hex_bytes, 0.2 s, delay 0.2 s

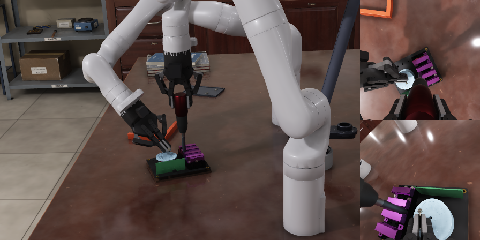R -93 693 1584, 62 67 -41, -77 43 -47, 2. L -35 557 1579, 0 100 2, 98 0 -19, 38. Camera 1524, -2 36 93, 100 7 0

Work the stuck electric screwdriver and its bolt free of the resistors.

800800800800800800FFF800800800800800800ACC
